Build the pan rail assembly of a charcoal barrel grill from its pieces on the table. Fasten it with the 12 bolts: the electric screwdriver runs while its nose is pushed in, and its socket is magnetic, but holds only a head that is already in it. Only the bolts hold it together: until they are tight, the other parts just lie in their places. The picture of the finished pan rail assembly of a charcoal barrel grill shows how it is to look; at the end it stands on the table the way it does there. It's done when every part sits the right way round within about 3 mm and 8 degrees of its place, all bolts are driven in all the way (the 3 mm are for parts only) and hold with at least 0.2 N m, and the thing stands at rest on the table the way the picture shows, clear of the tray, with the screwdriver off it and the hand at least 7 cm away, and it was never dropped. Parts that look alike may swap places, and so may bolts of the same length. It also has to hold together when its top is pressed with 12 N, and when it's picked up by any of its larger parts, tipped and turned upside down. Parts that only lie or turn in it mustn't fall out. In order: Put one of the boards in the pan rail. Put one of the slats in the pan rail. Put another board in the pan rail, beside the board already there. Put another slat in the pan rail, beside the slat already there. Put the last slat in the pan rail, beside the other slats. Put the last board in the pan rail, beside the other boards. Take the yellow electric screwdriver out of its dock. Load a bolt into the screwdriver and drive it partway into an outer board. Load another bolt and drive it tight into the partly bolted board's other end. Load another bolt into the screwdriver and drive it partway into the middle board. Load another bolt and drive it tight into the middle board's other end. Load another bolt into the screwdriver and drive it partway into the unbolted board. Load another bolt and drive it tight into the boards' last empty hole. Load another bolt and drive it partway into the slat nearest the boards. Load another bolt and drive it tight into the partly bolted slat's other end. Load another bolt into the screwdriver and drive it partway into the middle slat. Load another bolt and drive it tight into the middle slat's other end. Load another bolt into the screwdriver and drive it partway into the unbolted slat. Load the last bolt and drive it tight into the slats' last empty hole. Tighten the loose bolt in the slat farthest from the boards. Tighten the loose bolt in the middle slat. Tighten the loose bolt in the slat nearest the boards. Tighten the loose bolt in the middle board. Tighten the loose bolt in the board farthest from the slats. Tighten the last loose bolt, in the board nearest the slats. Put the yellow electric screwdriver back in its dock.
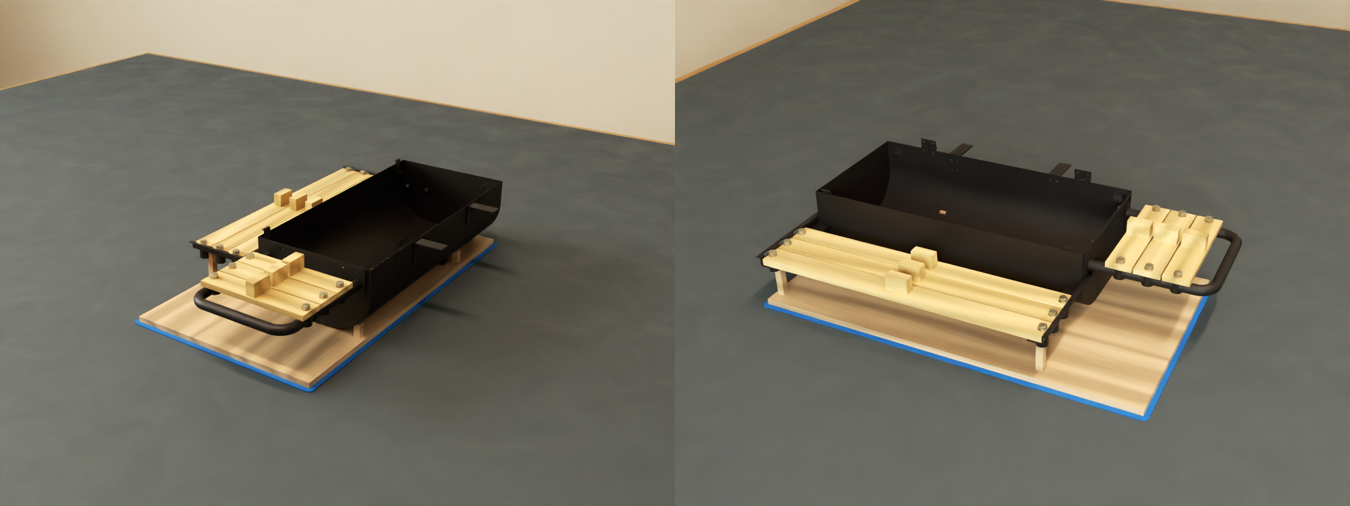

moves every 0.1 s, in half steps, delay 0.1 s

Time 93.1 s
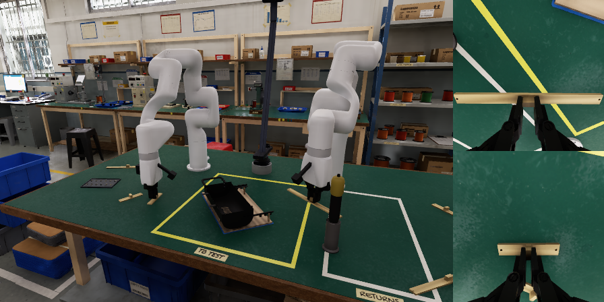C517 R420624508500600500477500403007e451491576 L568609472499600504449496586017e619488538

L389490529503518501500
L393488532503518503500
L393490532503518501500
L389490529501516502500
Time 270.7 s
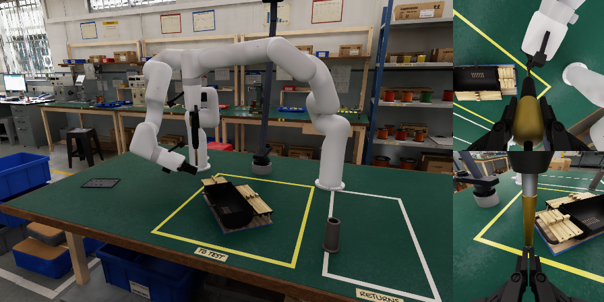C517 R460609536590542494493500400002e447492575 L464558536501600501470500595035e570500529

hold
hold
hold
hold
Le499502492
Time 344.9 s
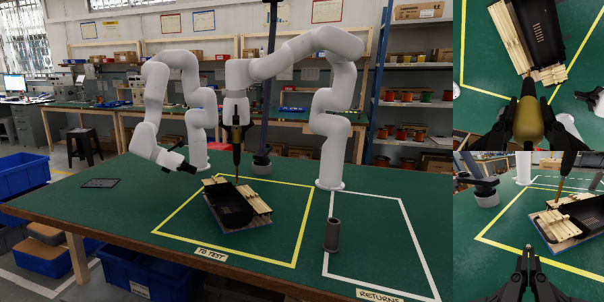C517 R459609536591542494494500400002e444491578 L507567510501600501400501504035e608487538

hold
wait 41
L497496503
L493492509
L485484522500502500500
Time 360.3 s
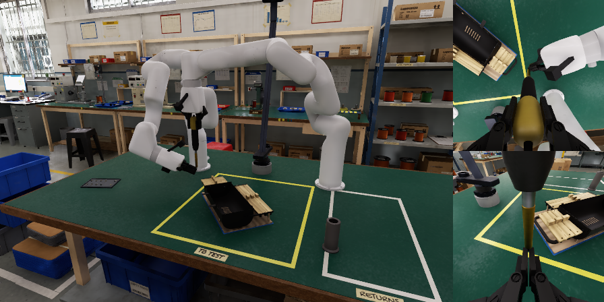C517 R459609536590542494494500400002e444491578 L463559536500600500412500548035e569501526

L500502500500484500500
L500498500500484500500
L500500500500484500500
L500500500500484500500
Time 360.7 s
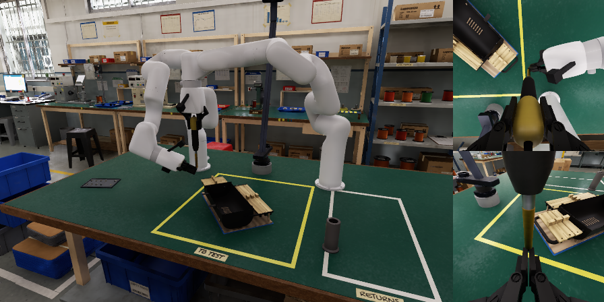C517 R459609536590542494494500400002e444491578 L463559536500600500407500537035e569501526

L500500500500486500500
L500500500500496500500
L500498500500506500500
L500498500500508500500
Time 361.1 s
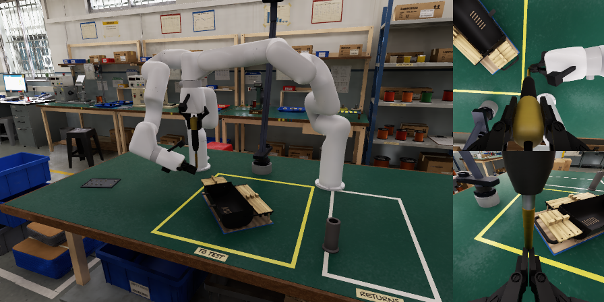C517 R459609536590542494494500400002e444491578 L464559536500600500406500533035e569501526

hold
hold
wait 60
R500502500500500500514
R500502500500500500506
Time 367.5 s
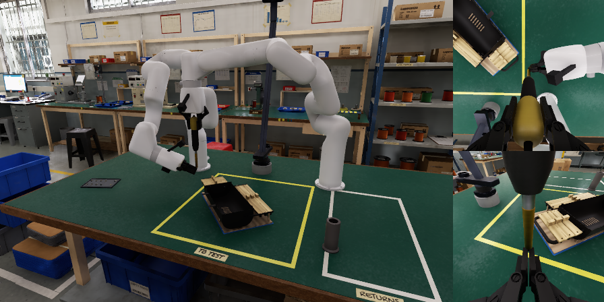C517 R459608536590542494494500400002e444491578 L463559536500600500406500535035e569501526

hold
hold
hold
hold
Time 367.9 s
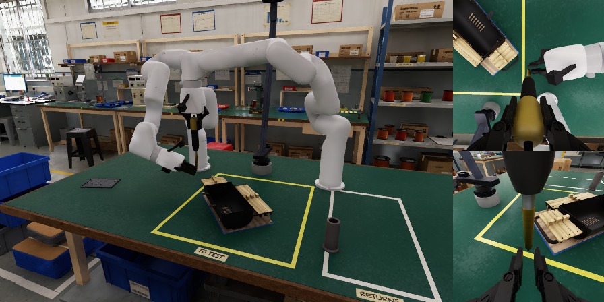C517 R459609536590542494494500400012e444491578 L464559536500600500406500535035e569501526

R496498501 L500494500
R487498500 L502484499
R473496501 L508476493
R451494505 L525476480
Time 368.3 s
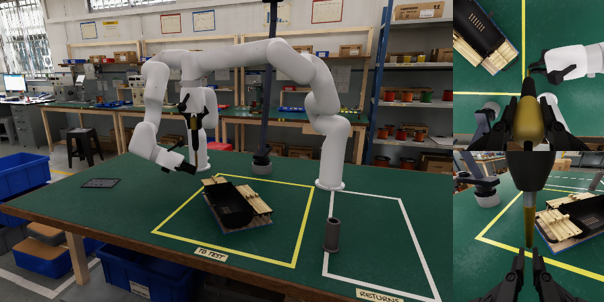C517 R458608536590542494494500400012e444492577 L464557536500600500406500535035e570501526

R428494507500500500497 L546482462500498500500
R407494506500502500500 L568490446500494500500
R401498508502506506500 L581494435500492500500
R397504509502518516500 L590498430500490500500
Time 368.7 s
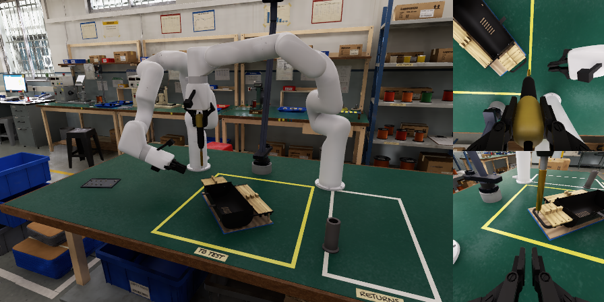C517 R442607537590543493492500400008e438494575 L474555528500600500406500533035e583493527

R402508505503530527500 L595498426499488498500
R410508504508540533500 L591498429499488498500
R422508502512544538500 L585502429499488498500
R421508505515548541500 L580502420500486500500
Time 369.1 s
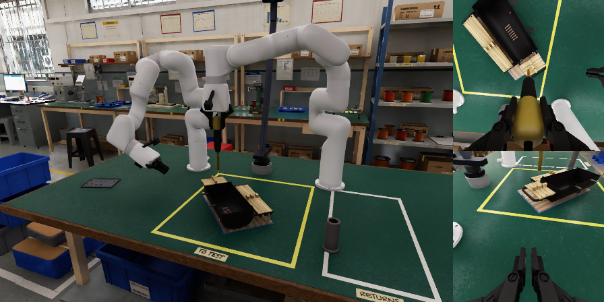C517 R421609539574563474466500406008e441491583 L495555511500600500403500525035e599488533

R425508504518546538500 L571502413500486500500
R421508505522548537500 L567506408499486498500
R424510506524548536500 L559508404500488500500
R424508506527548535500 L552510403502488499500
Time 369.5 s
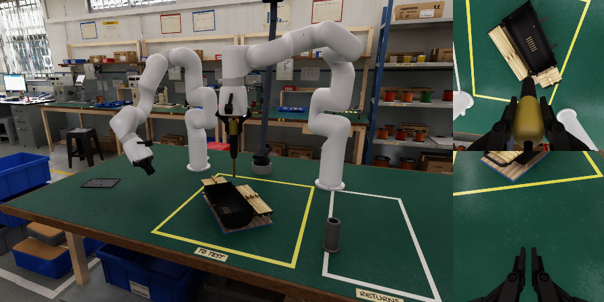C517 R405611540545582465438501422008e449488594 L508557493500600500401500515035e606488536

R424506506531548533500 L550510397500486500500
R423504504532546529500 L546510398500486500500
R424506508535546526500 L545508405500490500500
R422506509536546523500 L542510411499492498500
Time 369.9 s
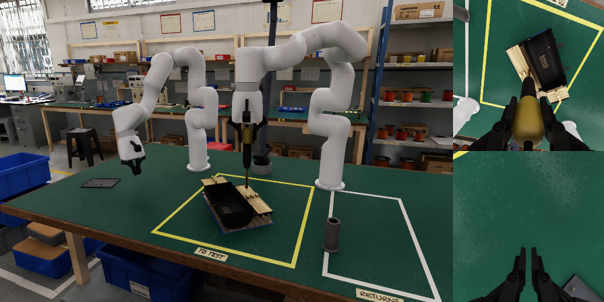C517 R391612542520594473418501443008e451488595 L517559475500600501400500507035e606488533

R423506511537546521500 L536510421
R426508512540546517500 L528510437498496501500
R423506511541548515500 L521510452
R427508511541546509500 L511512477
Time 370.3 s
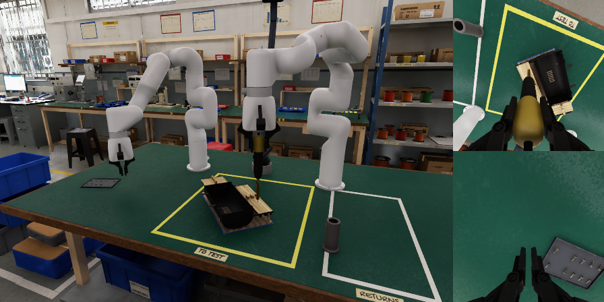C517 R373613545501600499403501478008e445489587 L525561459500600500400500503035e604488530

R423508511539542507500 L502512495
R418508508536538504500
R424508508526528501500 L500500500
R440510504515516499500e461532446
